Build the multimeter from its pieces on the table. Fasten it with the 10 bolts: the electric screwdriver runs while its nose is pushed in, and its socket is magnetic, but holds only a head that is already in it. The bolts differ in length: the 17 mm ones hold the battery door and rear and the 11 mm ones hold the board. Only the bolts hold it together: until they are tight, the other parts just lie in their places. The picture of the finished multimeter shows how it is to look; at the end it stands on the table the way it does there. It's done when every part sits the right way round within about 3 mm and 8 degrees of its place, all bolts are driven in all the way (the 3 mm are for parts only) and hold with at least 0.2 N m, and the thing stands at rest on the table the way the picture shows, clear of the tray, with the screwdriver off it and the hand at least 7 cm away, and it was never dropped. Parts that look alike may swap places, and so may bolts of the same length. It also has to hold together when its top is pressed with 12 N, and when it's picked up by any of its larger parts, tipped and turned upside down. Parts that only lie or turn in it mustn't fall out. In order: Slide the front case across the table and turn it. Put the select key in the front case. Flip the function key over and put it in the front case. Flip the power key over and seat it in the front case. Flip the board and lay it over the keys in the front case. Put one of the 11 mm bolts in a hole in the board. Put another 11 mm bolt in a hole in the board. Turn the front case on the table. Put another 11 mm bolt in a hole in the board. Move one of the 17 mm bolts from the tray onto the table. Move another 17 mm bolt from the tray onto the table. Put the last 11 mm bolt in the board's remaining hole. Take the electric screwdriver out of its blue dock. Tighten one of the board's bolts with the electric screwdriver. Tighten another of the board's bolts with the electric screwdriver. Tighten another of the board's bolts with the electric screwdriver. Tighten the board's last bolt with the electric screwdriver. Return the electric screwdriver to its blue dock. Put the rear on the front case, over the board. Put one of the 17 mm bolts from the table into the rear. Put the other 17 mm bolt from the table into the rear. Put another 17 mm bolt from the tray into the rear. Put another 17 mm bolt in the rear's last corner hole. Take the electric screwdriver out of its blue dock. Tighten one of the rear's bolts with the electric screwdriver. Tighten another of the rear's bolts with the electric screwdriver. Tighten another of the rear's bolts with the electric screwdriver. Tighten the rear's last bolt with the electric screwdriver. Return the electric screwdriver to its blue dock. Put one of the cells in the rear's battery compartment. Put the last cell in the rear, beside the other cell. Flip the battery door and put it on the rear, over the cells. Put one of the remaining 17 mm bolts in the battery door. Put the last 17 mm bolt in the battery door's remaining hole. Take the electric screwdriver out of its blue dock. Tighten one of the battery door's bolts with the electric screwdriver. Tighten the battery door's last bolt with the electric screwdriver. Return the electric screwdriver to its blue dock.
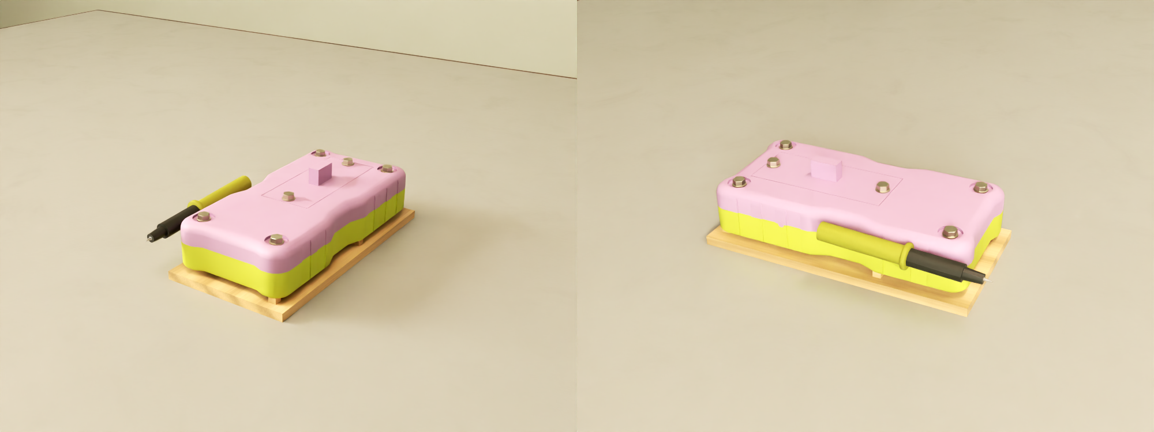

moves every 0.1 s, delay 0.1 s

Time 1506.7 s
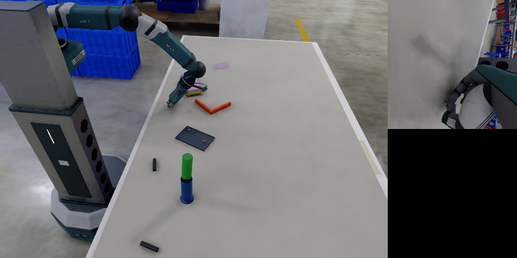C541 R473696527468579553436524427000t518538606i519552608m506544567e437588520

Rm500500501
R499501500
Ri500498499
R500501500500500500500t500501500
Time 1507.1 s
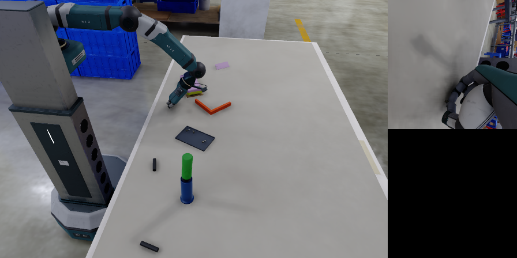C541 R473696527468579553436524427000t518538606i520552608m506544568e437589520

hold
Rm500500501
hold
Rt500501500i500499500m500501500
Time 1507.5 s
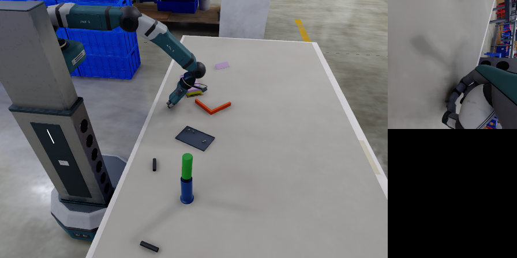C541 R473696527468579553436524427000t517538606i519552608m506544568e437589520

Rt500499500i500501500m500500499
Rt500497500i500503500
Rt500497500
Rt500499500
